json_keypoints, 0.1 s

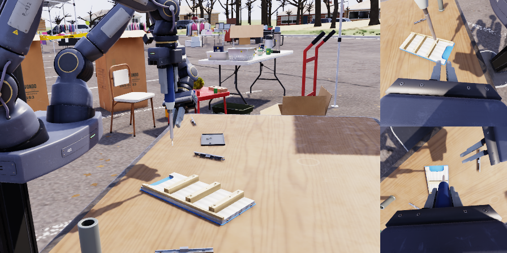R 439 65 1051, 0 0 -100, 48 88 0, 30. L 423 172 913, -1 -79 -61, -96 17 -21, 12. Base. Camera 739 -965 1231, -22 94 -27, 98 22 -4
{"right": {"points": [439.3, 65.6, 1170.7, 427.2, 43.3, 1050.7, 451.5, 87.5, 1050.7]}, "left": {"points": [424.4, 267.3, 986.5, 407.6, 174.9, 910.1, 438.7, 169.3, 916.8]}, "base": [0.0, 0.0, 0.000]}

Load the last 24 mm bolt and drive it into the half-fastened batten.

{"right": {"points": [447.7, 21.3, 1152.0, 443.4, 11.9, 1032.0, 451.8, 30.1, 1032.0]}, "left": {"points": [423.1, 243.0, 1013.6, 407.0, 175.7, 914.2, 436.8, 165.5, 921.5]}, "base": [0.1, 0.0, 0.000]}
